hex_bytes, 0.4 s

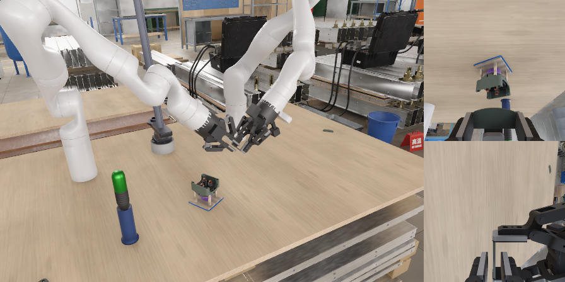R 46 424 872, 63 71 31, 63 -71 32, 15. L 80 432 888, -63 71 -32, 45 0 -89, 46. Camera 605, -1 43 90, 100 3 0

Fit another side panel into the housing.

7F980482C800800800D458018007FF800800800934
